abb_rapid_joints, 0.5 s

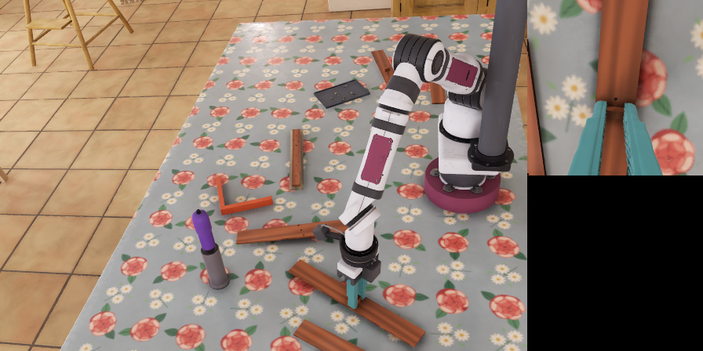R joints -62 46 98 -18 42 -93, 213 367 24, 6 -4 -100, -50 -87 0, 17. Camera 111 1071 959, 26 -73 -64, -97 -22 -14
MoveAbsJ [-62.3,46.2,98.0,-18.0,42.0,-93.1], vmax, fine, tool0;
g_MoveTo 16.5;

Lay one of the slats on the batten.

MoveAbsJ [-53.6,36.4,105.4,-18.0,46.0,-81.5], vmax, fine, tool0;
g_MoveTo 0.0;
